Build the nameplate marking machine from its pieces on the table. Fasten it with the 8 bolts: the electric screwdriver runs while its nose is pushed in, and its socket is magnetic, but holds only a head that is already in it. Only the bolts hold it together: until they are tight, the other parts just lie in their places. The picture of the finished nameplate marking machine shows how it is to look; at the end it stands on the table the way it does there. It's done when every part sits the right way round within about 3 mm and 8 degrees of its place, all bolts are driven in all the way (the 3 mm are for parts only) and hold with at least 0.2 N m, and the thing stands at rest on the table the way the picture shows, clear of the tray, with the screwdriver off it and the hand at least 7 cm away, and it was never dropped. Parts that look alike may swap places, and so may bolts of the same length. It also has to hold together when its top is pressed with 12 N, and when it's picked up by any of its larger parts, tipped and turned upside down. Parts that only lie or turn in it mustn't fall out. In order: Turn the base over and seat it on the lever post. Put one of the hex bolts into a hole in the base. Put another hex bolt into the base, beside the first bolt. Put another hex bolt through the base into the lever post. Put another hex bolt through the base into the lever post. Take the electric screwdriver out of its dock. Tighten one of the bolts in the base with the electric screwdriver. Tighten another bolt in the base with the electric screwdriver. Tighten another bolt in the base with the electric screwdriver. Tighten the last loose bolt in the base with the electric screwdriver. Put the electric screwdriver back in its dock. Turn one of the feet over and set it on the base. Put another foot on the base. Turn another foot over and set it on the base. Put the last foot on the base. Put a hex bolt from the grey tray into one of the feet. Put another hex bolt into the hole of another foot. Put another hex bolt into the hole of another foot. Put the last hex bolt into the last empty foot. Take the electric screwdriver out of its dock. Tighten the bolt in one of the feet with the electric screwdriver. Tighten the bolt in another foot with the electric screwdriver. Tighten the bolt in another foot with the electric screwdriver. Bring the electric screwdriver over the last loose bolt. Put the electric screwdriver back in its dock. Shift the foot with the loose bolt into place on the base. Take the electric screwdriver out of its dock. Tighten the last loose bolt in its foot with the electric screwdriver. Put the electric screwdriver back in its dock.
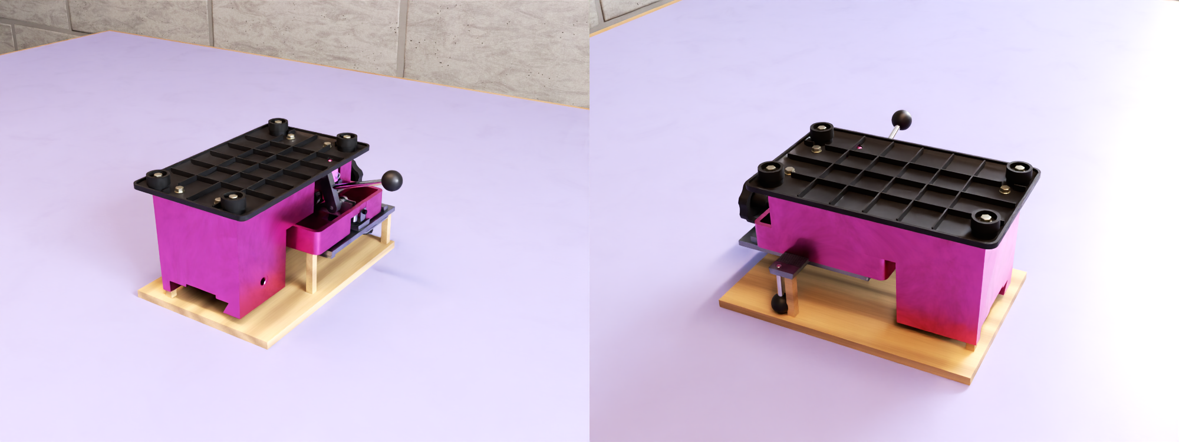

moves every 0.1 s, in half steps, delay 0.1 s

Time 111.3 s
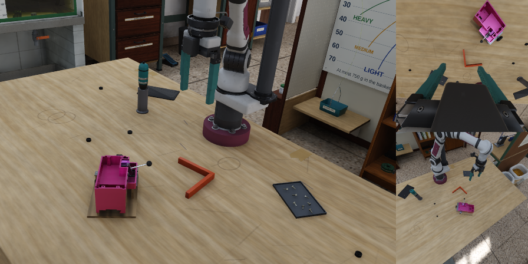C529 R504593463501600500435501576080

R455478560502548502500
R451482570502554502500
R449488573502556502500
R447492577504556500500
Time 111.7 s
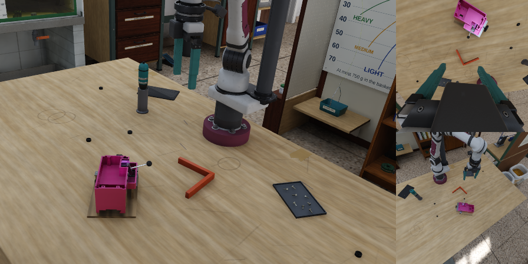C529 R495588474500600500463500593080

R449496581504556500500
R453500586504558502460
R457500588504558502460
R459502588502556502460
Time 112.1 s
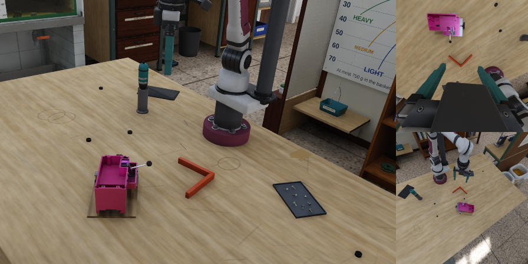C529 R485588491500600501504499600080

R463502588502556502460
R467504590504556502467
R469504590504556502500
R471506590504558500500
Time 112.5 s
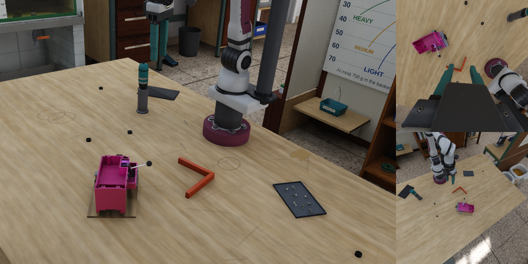C529 R477588510500600501543499590033

R473506592504558500500
R477506594504556502500
R481512596504556502500
R485516598502556502500
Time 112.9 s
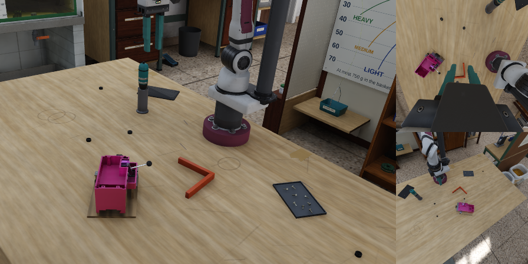C529 R472589529501600502576498565028

R487516598502558500500
R489514596504558500500
R491516598504556502500
R493518598504556502500
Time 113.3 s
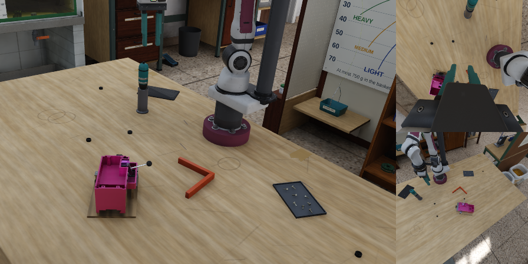C529 R469592549502600501596498528028

R497520596504556500500
R501524592504556500500
R503528592504558502500
R505530590502558502500
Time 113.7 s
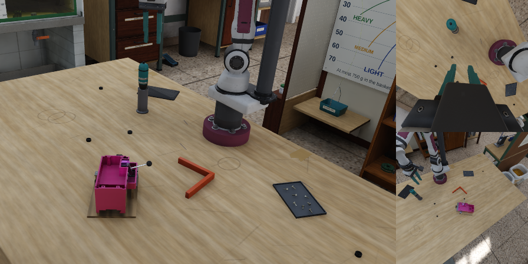C529 R469597569502600501599498488028

R509528590502556500500
R513530590504556500500
R513536588504556500500
R513540586504556500500
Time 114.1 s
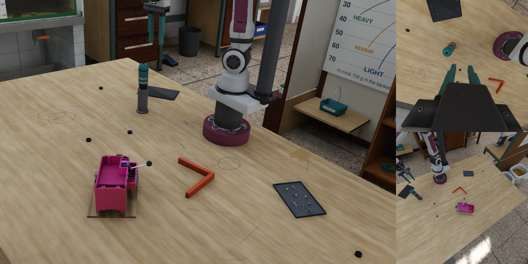C529 R471603588502600500586498449028

R515542586502556500500
R517546586502558502500
R521550582504556502500
R523556578504556500500
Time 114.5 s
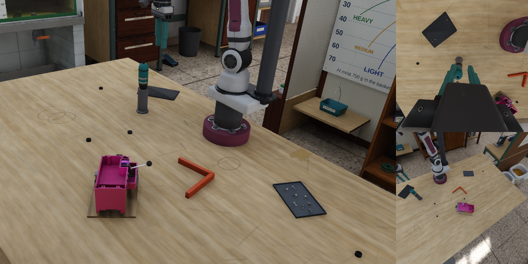C529 R474612606501600498558498418028

R527564576504556500500
R529572572504554500500
R529580564504552502500
R527586556504546502500
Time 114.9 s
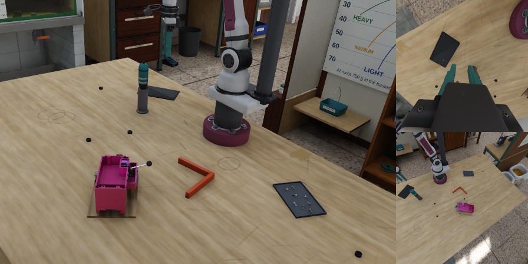C529 R480625621501600499521498402028

R526594548502540500500
R520594540502532500500
R514592528504524500500
R508582516504514500500
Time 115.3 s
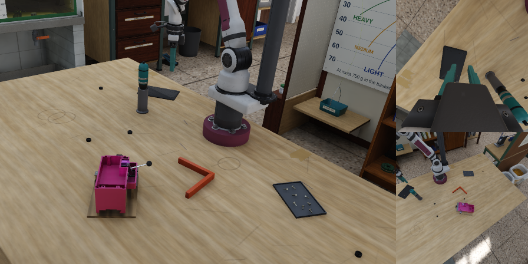C529 R485644632500600498491498400028

R504562508504508500500
R502544504502504502500
R500530502
R500522502
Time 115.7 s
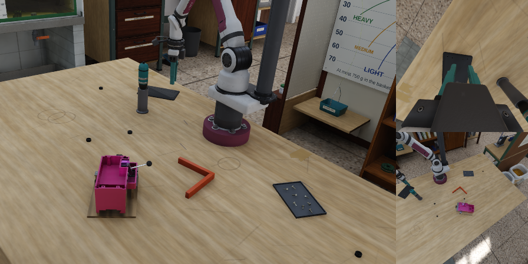C529 R486658634500600499483499401028

R500518500
R500512500
R500506500
hold
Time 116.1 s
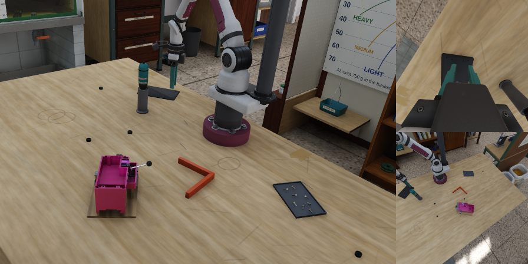C529 R486662634500600500483500401028

hold
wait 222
R502502502500502500500
R506510506500504500500
R510520512500506500500
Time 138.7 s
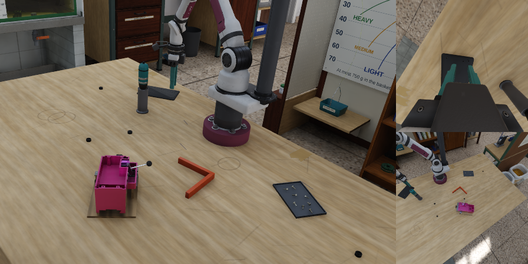C529 R487662634500600500483500401028

R512530514500506500500
R510536512500506500500
R506532508
R504526504
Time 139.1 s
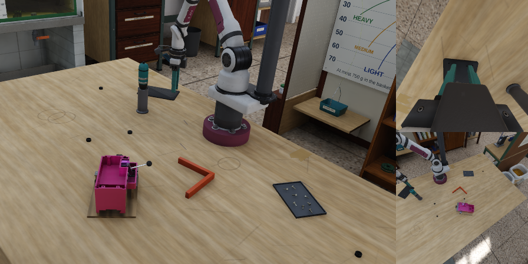C529 R489668637500600499479499402028

R502518500
R500510498
R500504498
R500502500500500500515
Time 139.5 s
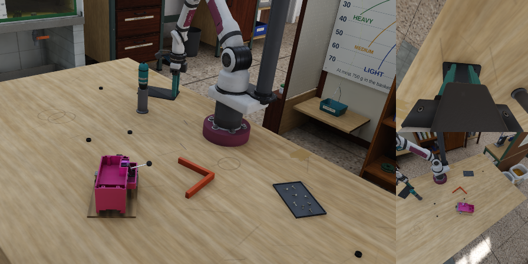C529 R489672637500600500478500402029

hold
hold
hold
hold
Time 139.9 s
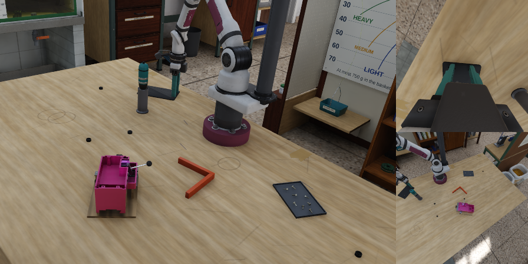C529 R489672637500600500478500402036

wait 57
R500492500
R498480500
R490466498500490500500
R478456496500476498500
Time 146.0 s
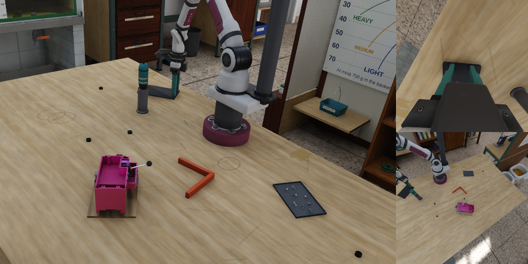C529 R489670637500600500478500402036

R466458496500462498500
R456464494500454500500
R448470493500450500500
R446474491498448500500
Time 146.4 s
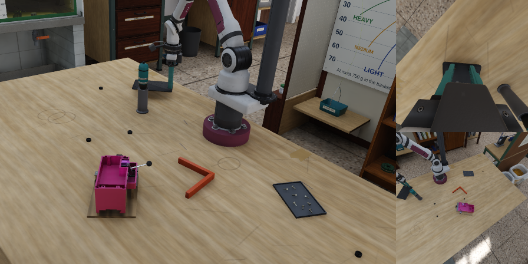C529 R482662636501600500503500400036

R444478487498446500500
R442482485500448500500
R438482483500448502500
R438482479498448502500
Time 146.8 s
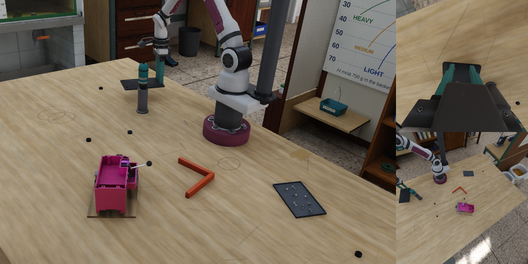C529 R470657634502600500541500409036

R436484475498448500500
R436486473500448500500
R436486471500448502500
R436486467498448502500
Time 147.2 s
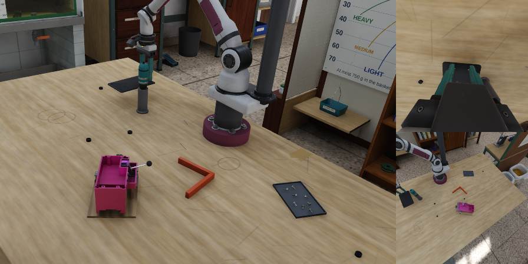C529 R457653629502600500572499431037

R436486461498448502500
R436488455500448502500
R436488453500448500500
R436490451498448500500
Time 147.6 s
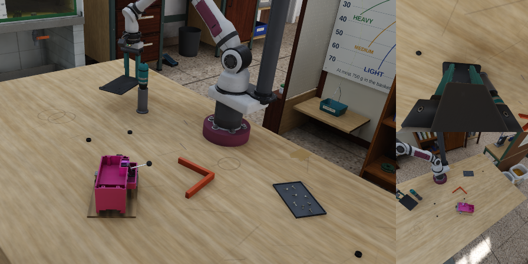C529 R444650621502600501593499464037

R439492447498448502500
R443490441498448502500
R443488435500450500500
R441490429500450500500
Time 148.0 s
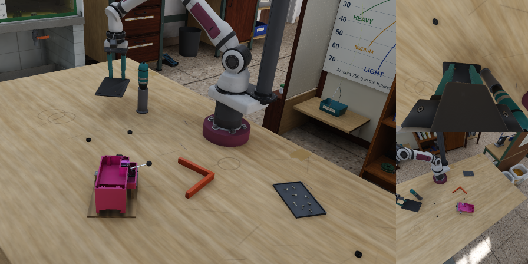C529 R431648610502600501600498502037

R443490423498448502500
R447488419498448502500
R453490416498448500500
R457494414498448500500
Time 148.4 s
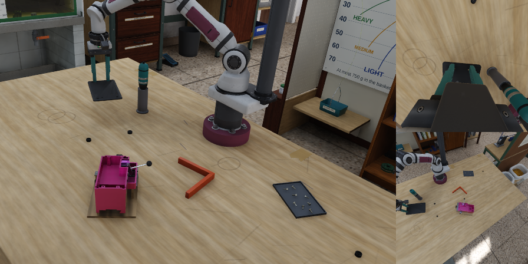C529 R418646594502600502592498539037

R459496412498448500500
R463494412498448502500
R469492410498448502500
R475492406498450500500
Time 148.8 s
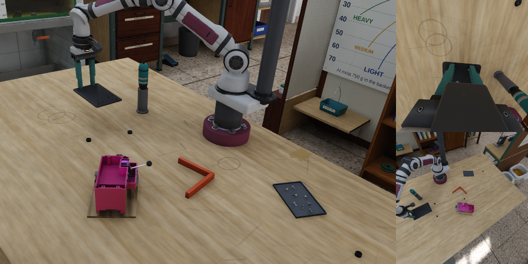C529 R410644576502600502570497571037

R481492404498452500500
R485492402498450500500
R491492402498450500500
R495496402498452500500
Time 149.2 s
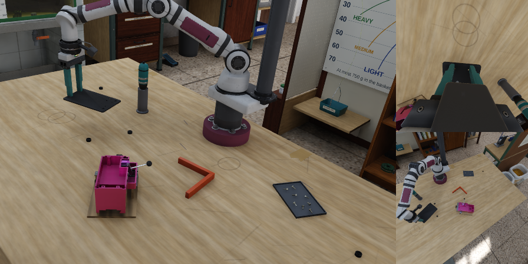C529 R405643555501600502540498592037

R499496400498452500500
R503494400498452500500
R509494400498452500500
R513496404498452500500
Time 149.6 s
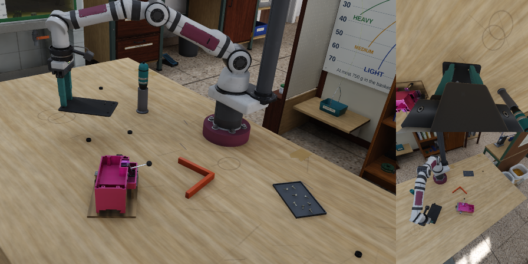C529 R405641534501600502505498600037

R519498406498452500500
R523498408498452500500
R527498408498454500500
R531498408500452498500
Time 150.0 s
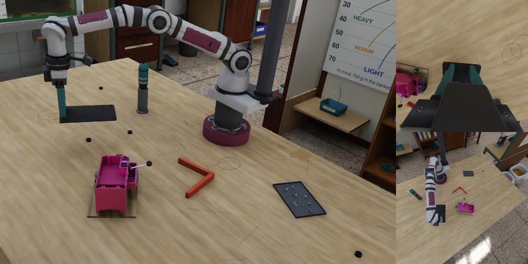C529 R408641514500600502469498595037

R537498408500452498500
R541498410498452500500
R545498414498454500500
R549498416498454498500
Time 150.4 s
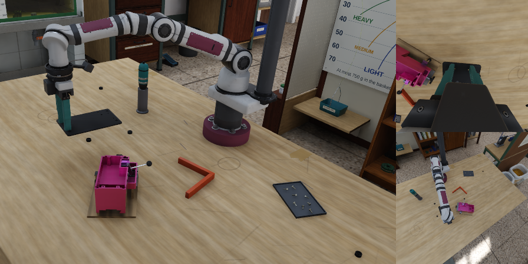C529 R416640495500600502438498579037

R553498417498452498500
R557498417498452498500
R561500421498452498500
R565504425498452500500
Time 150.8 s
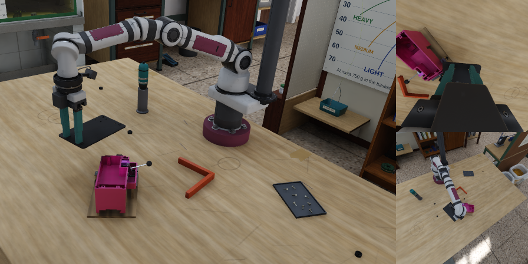C529 R427640477500600502415499552037

R569504429498452500500
R573504433498452498500
R571506439498454498500
R567508445500456498500
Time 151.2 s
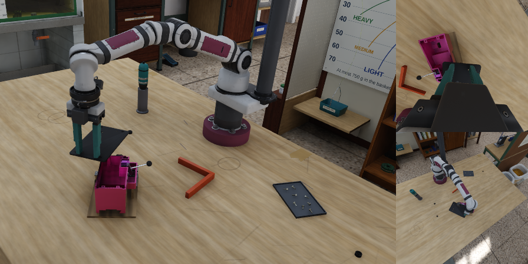C529 R441641461500600501402499519037

R558512455500464498500
R548518464498470498500
R530522478498480500500
R514524490
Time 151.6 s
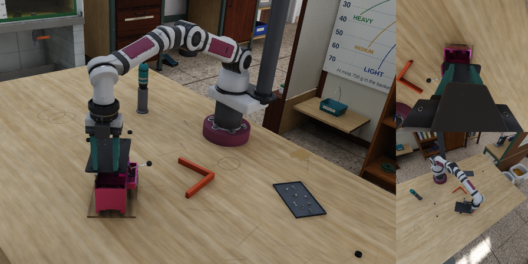C529 R454644451500600501400500491037

R504522498
R500516500
R498508500
hold
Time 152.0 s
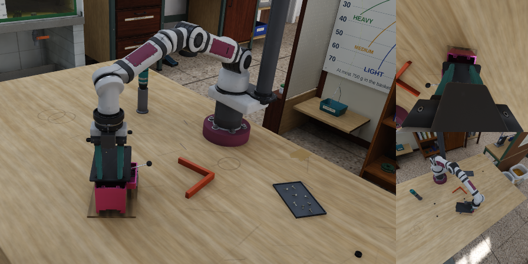C529 R455648450500600500401500488037

R500500500
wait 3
R500500500500500500490
R500500500500500500490
R500500500500500500490
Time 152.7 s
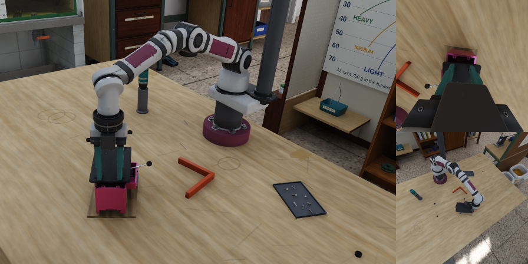C529 R455649450500600500401500488037

hold
hold
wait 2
R500500500500500500505
hold
